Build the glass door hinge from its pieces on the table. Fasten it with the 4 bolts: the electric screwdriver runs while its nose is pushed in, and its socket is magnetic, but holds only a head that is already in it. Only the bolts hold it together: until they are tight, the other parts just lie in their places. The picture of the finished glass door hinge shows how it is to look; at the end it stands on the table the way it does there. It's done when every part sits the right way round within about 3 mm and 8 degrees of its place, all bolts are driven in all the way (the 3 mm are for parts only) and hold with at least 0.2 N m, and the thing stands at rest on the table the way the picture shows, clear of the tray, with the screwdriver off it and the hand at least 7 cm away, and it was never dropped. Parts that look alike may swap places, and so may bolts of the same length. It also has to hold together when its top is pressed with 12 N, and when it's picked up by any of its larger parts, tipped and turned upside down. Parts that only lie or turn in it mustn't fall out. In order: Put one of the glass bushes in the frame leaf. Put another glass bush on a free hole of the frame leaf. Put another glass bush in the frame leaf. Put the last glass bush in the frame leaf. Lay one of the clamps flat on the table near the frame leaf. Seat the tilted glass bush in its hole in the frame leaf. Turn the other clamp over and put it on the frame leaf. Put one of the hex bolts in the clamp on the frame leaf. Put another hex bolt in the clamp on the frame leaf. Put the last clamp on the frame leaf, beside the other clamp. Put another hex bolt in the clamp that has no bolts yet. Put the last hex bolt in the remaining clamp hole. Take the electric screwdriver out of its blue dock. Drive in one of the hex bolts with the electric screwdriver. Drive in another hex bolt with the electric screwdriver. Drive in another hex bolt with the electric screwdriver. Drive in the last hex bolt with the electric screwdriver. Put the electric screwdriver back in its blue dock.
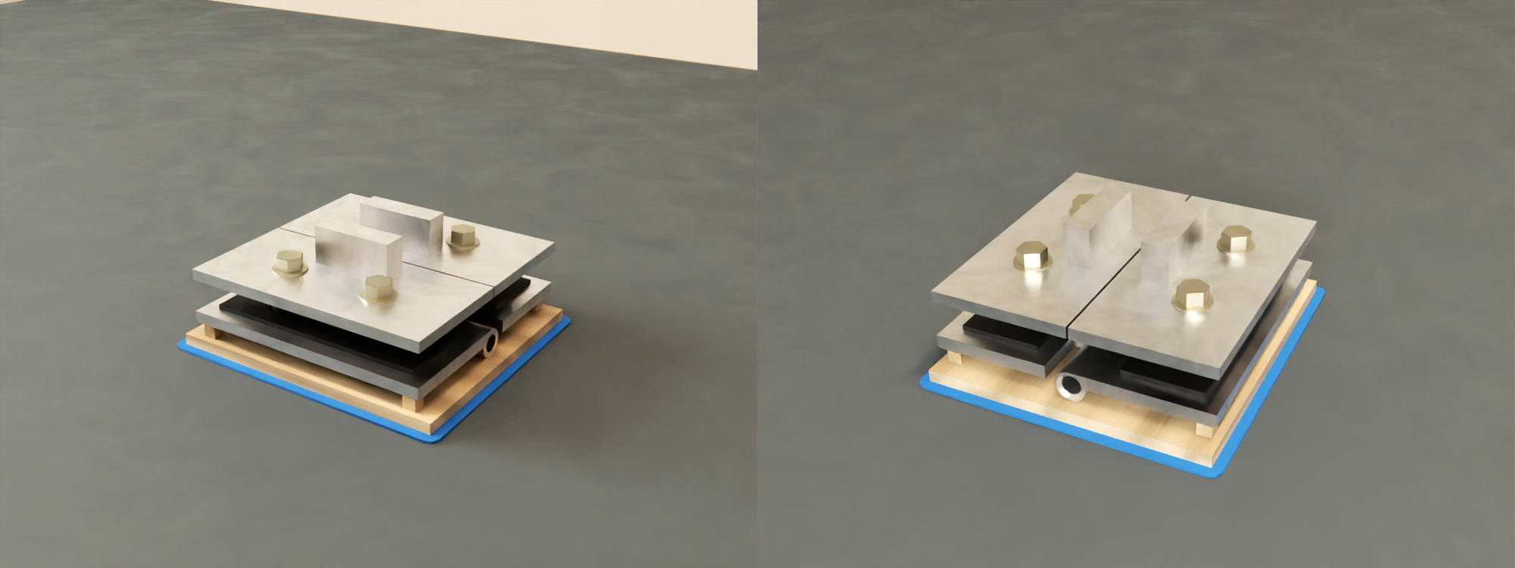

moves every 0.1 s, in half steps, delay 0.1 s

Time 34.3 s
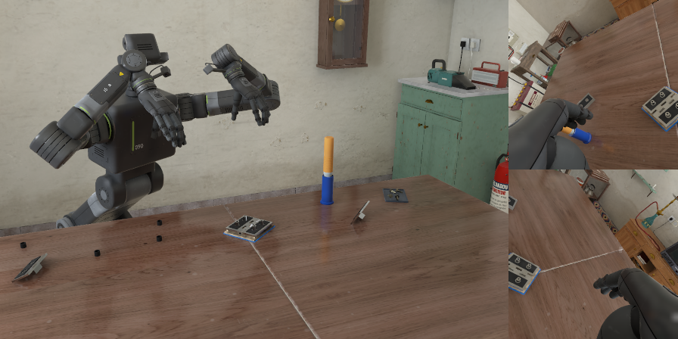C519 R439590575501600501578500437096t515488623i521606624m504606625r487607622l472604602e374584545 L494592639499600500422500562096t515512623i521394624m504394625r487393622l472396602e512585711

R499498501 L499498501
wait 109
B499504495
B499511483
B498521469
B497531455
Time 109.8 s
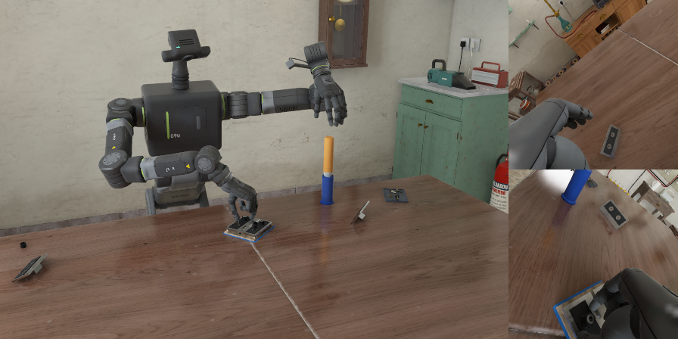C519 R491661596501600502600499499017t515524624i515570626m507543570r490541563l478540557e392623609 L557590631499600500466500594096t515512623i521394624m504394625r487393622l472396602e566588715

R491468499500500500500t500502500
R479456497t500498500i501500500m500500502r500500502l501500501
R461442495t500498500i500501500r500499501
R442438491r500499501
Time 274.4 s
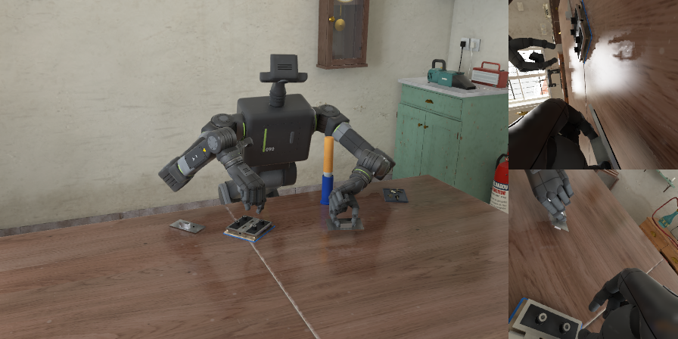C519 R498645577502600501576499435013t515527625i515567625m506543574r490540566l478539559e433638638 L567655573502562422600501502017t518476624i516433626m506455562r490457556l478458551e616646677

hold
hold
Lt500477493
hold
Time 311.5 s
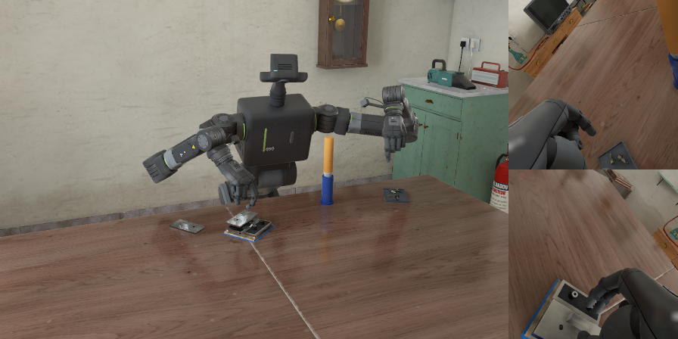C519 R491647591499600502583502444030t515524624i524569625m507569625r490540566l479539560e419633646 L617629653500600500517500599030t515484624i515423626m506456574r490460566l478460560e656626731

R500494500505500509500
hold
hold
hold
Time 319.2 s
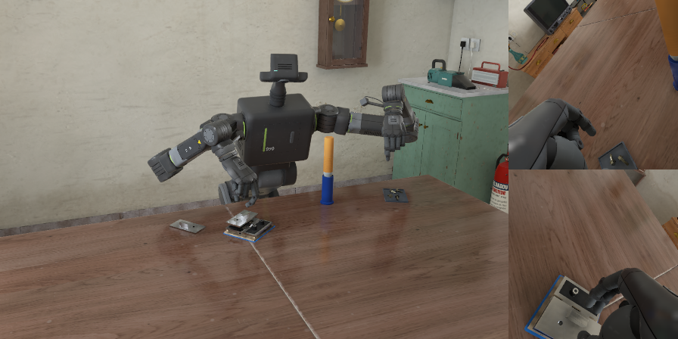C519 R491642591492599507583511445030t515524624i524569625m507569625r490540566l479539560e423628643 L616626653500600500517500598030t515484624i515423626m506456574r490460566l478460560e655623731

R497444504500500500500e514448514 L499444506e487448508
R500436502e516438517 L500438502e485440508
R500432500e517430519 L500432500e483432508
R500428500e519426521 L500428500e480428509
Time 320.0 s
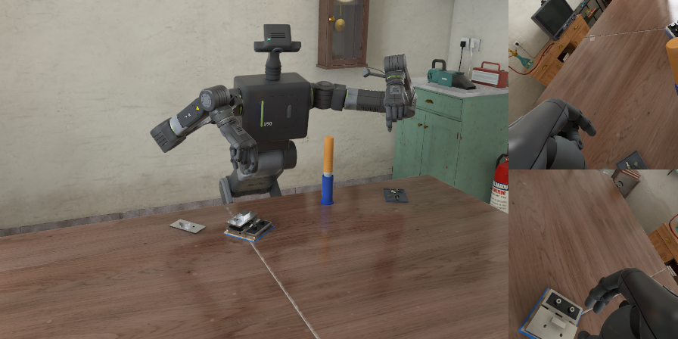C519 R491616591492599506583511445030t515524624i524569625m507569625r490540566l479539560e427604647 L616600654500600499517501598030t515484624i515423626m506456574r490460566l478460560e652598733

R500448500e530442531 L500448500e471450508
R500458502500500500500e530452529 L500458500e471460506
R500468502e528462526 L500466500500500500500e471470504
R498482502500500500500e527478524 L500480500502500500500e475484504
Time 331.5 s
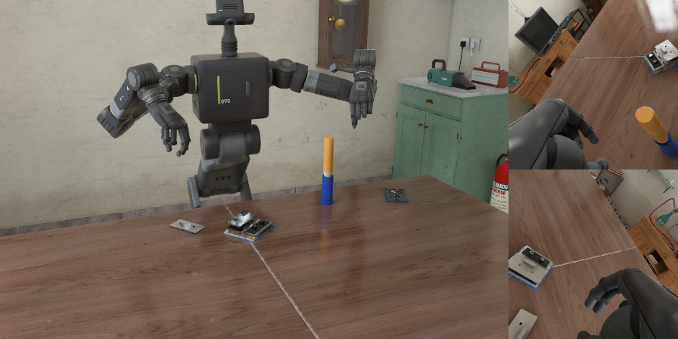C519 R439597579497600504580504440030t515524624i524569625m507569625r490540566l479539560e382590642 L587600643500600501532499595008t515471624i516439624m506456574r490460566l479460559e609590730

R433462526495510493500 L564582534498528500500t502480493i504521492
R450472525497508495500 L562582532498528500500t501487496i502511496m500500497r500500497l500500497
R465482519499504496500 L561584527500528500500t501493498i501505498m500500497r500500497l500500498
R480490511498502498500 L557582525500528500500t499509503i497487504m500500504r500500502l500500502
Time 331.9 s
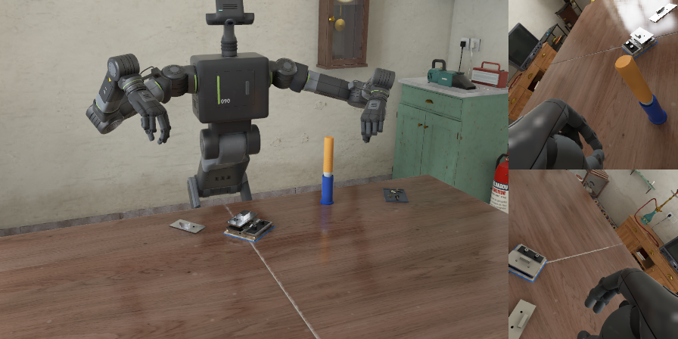C519 R429591584501600501576500435030t515524624i524569625m507569625r490540566l479539560e374588647 L598616648500600500548500588000t516461621i518450621m506456570r490460562l479460556e609592740

R491496505 L557576527500528500500r500500504l500500502
L556572529500526500500t499508503m500501504
L553566524500524500500m500500501r500500502l500500502
L551564522500524498500
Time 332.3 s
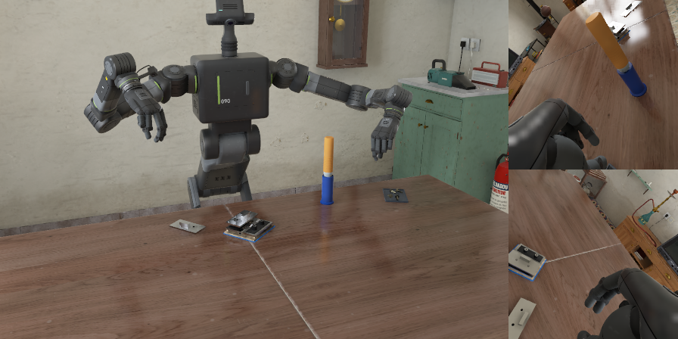C519 R427591584502600500576499435030t515524624i524569625m507569625r490540566l479539560e372588649 L611633654499600500565501576007t515469624i516438625m507457574r490460565l479460558e608596742

L548562519500524498500
L544556519500522500500
L538548518500518500500
L532538515500514498500
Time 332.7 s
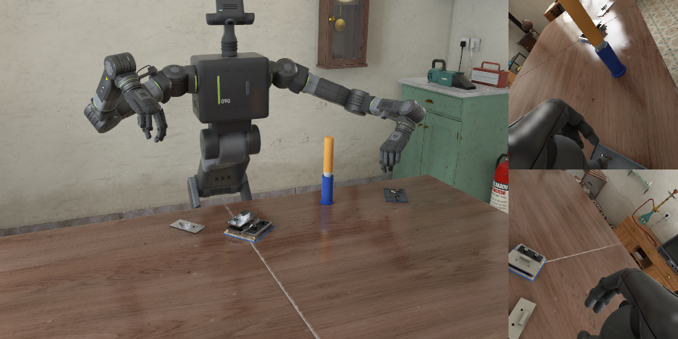C519 R427591584502600500576499435030t515524624i524569625m507569625r490540566l479539560e372588649 L620644657499600500575501566007t515469625i516438625m507456574r490460566l479460559e607599739

L523526512500510498500
L511516508
hold
L499500504500502498500
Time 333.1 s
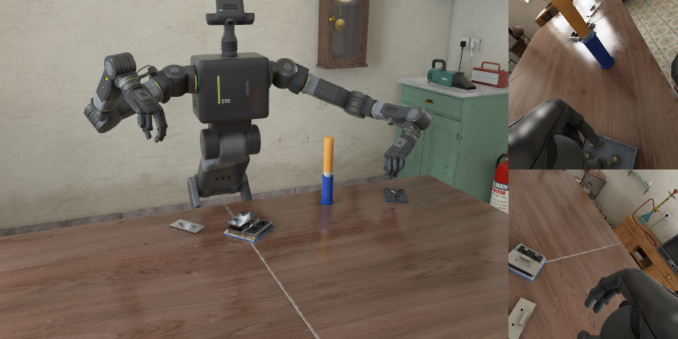C519 R427591584502600500576499435030t515524624i524569625m507569625r490540566l479539560e372588649 L624650659499600500579500562007t515469625i516438625m507456574r490460566l479460559e606601735

hold
L500498502500500500500
hold
hold
hold
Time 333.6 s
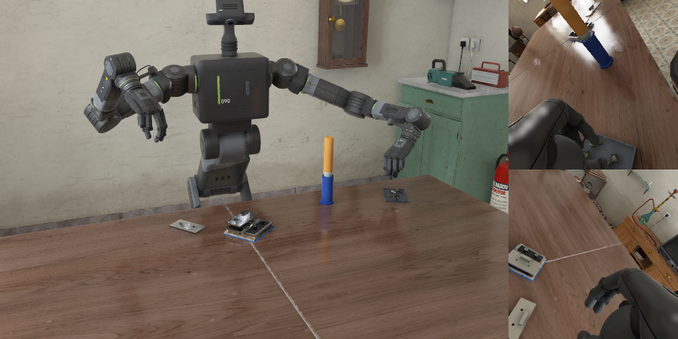C519 R427591584502600500576499435030t515524624i524569625m507569625r490540566l479539560e372588649 L624650660500600500579500562007t515469625i516438625m507456574r490460566l479460559e606601735

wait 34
L500500502
L502504502
L502514502500498500500
L502524502500496500500
L500530500500494500500
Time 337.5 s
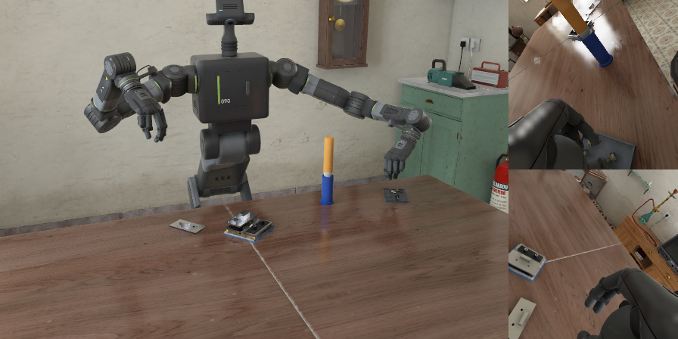C519 R427591584502600500576499435030t515524624i524569625m507569625r490540566l479539560e372588649 L625652660500600501578500562007t515469625i516438625m507456574r490460566l479460559e606601735

L500532500500494500500
L498530500
L498526502500498498500
L498518502498498498500
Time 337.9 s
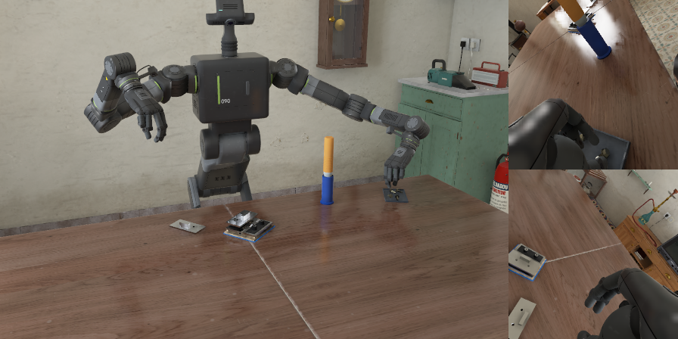C519 R427591584502600500576499435030t515524624i524569625m507569625r490540566l479539560e372588649 L625659660499600501576500565007t515469625i516438625m507456574r490460566l479460559e604604735

L498514502
L498512502
L500512502
L500510500
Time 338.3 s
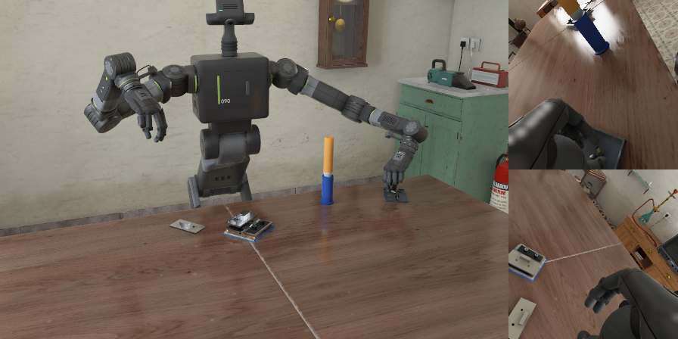C519 R427591584502600500576499435030t515524624i524569625m507569625r490540566l479539560e372588649 L625663660500600500576500565007t515469625i516438625m507456574r490460566l479460559e604606735

L500506500
hold
L500502502
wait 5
L500500500
hold
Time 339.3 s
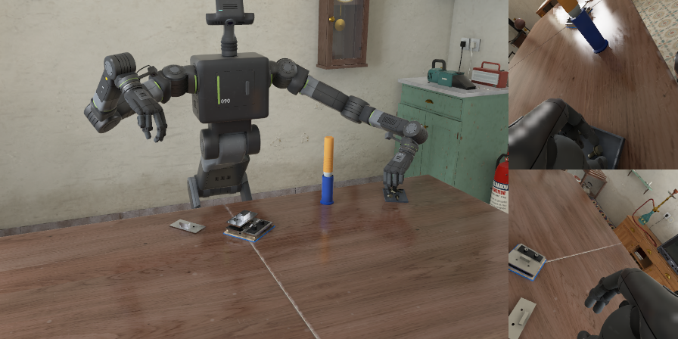C519 R427591584502600500576499435030t515524624i524569625m507569625r490540566l479539560e372588649 L625663660500600500576500565007t515469625i516438625m507456574r490460566l479460559e603606735

L500502502
Lt500497500
Lt500494500i500503501
hold
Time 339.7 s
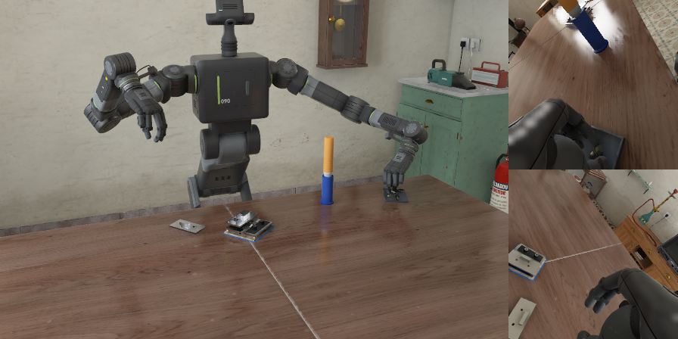C519 R427591584502600500576499435030t515524624i524569625m507569625r490540566l479539560e372588649 L625663660500600500576500565007t515469625i516438625m507456574r490460566l479460559e603606735

Lt500493499i500504500
Lt500497499
Lt500497499i500504499m500500498r500500499l500500499
Lm500500497r500500498l500500498
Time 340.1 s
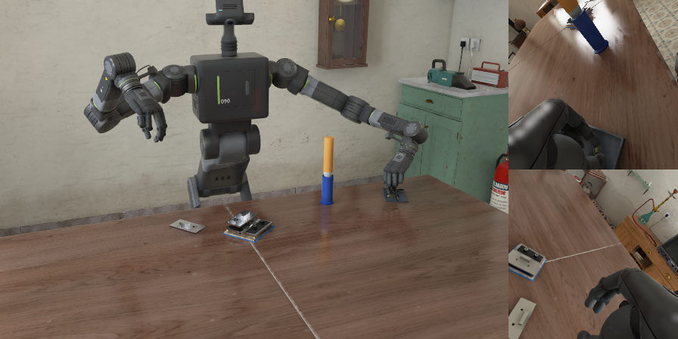C519 R427591584502600500576499435030t515524624i524569625m507569625r490540566l479539560e372588649 L625663660500600500576500565002t515465625i515440626m507456574r490460566l479460559e603606735

Lm500500497r500500497
Ll500500498
hold
Lm500500499
L500502502502500500500
hold
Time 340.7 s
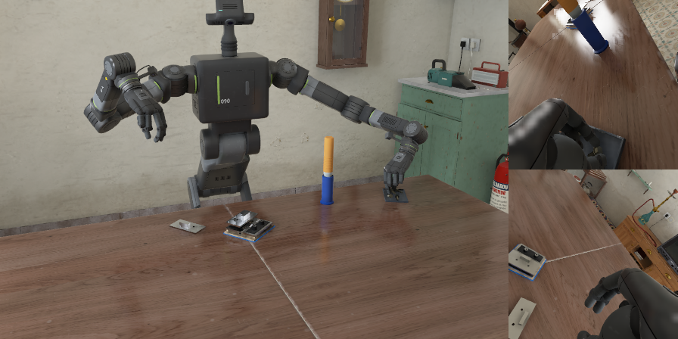C519 R427591584502600500576499435030t515524624i524569625m507569625r490540566l479539560e372588649 L625663659500600500576500565002t515466625i515440626m507456571r490460563l478460557e603606735

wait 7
L502500502
L502498502
L500490502
L500482502
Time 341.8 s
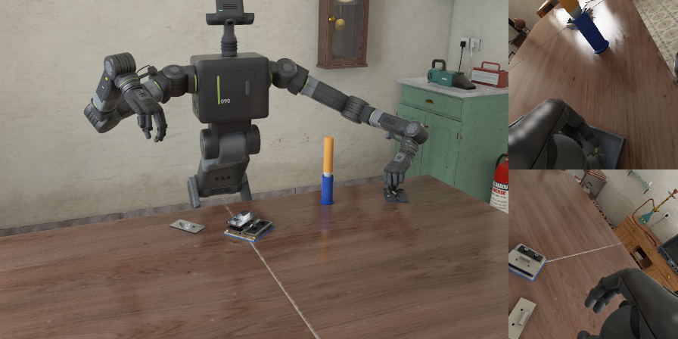C519 R427591584502600500576499435030t515524624i524569625m507569625r490540566l479539560e372588649 L625663659500600500576500565002t515466625i516440626m507456571r490460563l478460557e603606734

L496464501500498500500t501496499
L492448499500496500500e512478516
L488430496500494500500
L487414494498492500500t500496499i500503499
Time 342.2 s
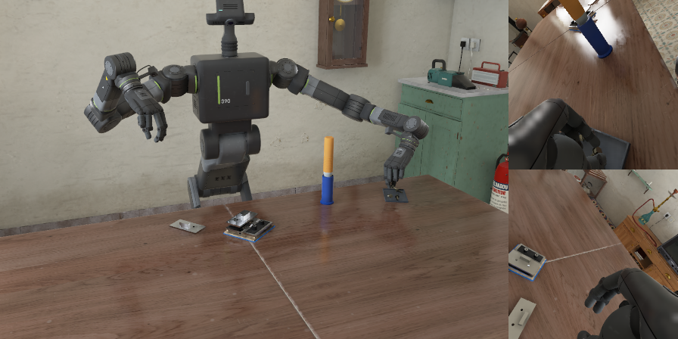C519 R427591584502600500576499435030t515524624i524569625m507569625r490540566l479539560e372588649 L624655659500600501574499567001t515465624i516441626m507456571r490460563l478460557e605602737

L485400494498490500500
L481394493500488500500
L477390492500486502500
L475390494500486502500
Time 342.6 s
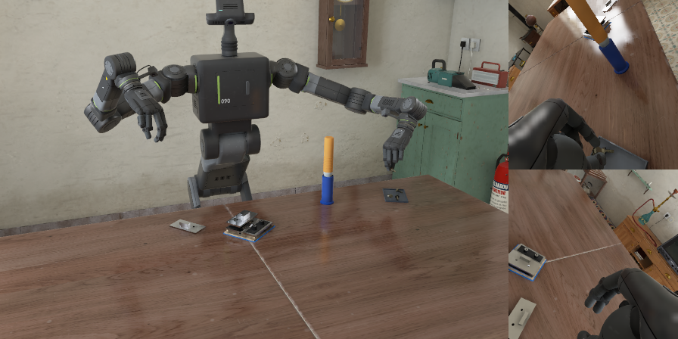C519 R427591584502600500576499435030t515524624i524569625m507569625r490540566l479539560e372588649 L621638658500600500570500571001t515464624i516441626m507456571r490460563l478460557e608597740

L473392494500486500500t501497499
L471394491500486500500e510466498
L473394490500486500500
L474396488500486502500
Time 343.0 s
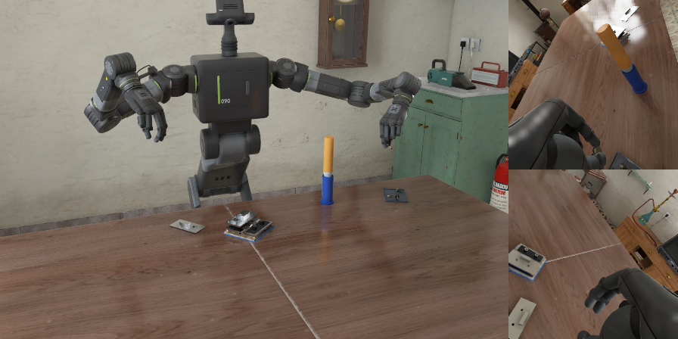C519 R427591584502600500576499435030t515524624i524569625m507569625r490540566l479539560e372588649 L616616656500600500562500578001t515464624i516441626m507456571r490460563l478460557e610590741

L470398485500484502500
L466404483500482500500
L457420479500476500500
L447438476500468500500
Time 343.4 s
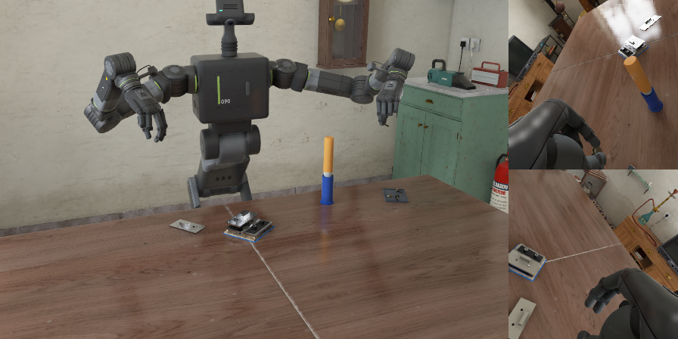C519 R427591584502600500576499435030t515524624i524569625m507569625r490540566l479539560e372588649 L609593652500600500551500586001t516464624i516441626m507456571r490460563l478460557e611584734

L430464471500460500500
L416480465500452500500
L409490460500446500500
L404492455500444500500
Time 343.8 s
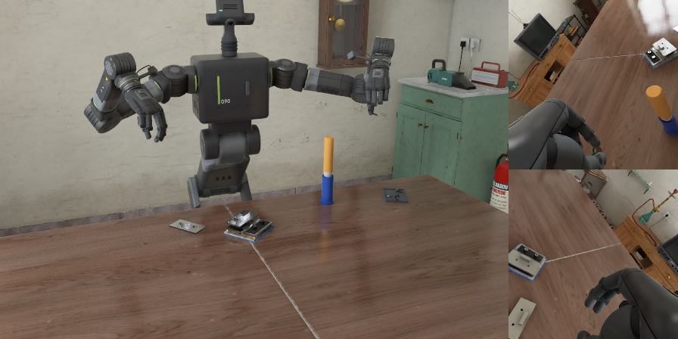C519 R427591584502600500576499435030t515524624i524569625m507569625r490540566l479539560e372588649 L596587647500600501528500596000t516464624i516441626m507456571r490460563l478460557e610584730

L402496453498444502500
L400500450498442502500
L402500451500442500500
L404498451500442500500e455472396
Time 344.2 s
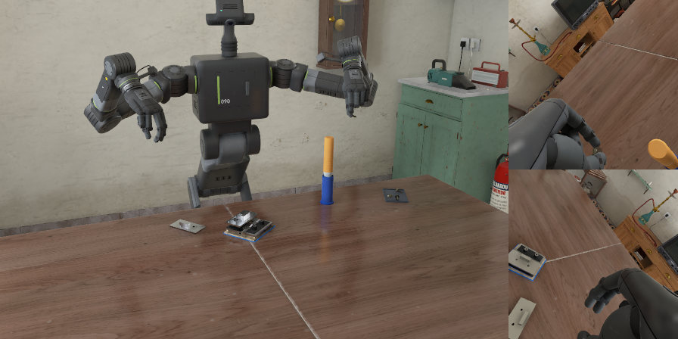C519 R427591584502600500576499435030t515524624i524569625m507569625r490540566l479539560e372588649 L574587635500600500483500599000t516464624i516441626m507456571r490460563l478460557e604584710

L402498451500444500500e454446404
L406496453500444500500e447428409
L411502460500446500500e440432414
L420508467498450500500i501503499e439442426
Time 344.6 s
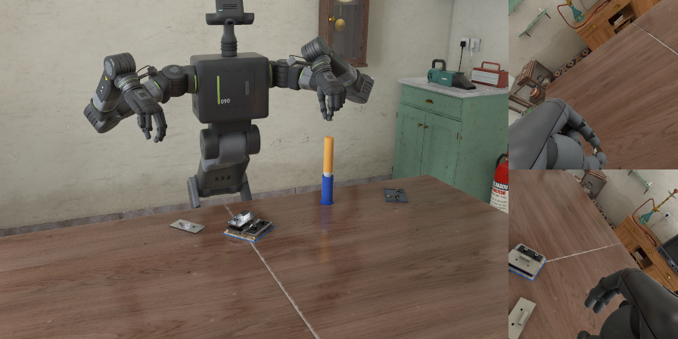C519 R427591584502600500576499435030t515524624i524569625m507569625r490540566l479539560e372588649 L556587626500600501451499587000t516464624i516441626m507456571r490460563l478460557e596575695

L435528476498460502500e448460445
L450544480498470502500e459472461
L468562487500478502500i500503499e473484478
L477572490500486500500e482488485
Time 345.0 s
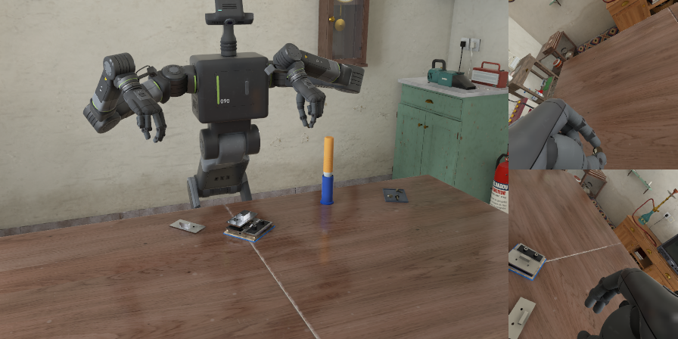C519 R427591584502600500576499435030t515524624i524569625m507569625r490540566l479539560e372588649 L542592619500600500427500569000t516464624i516442625m507456571r490460563l478460557e585566683

L483576493500490500500e487488490
L482582497500490500500e486496488
L482576497500490502500e482508485
L482578497500490502500
